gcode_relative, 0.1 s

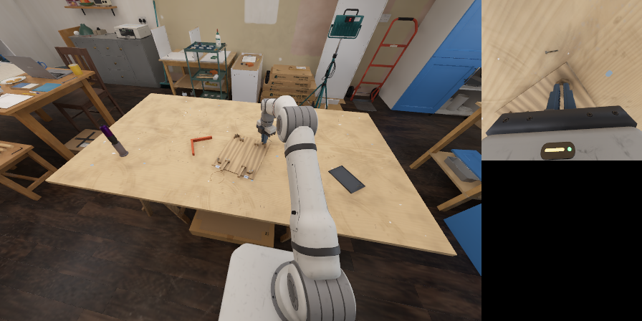R 741 160 45, 0 0 -100, -70 -72 0, 7. Base. Head 10 48. Camera 2 165 675, 66 12 -74, 18 -98 0

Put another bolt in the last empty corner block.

G91 G1 X2.5 Y-0.9 Z1.3 A0.0 B0.0 C-3.0 S36.0
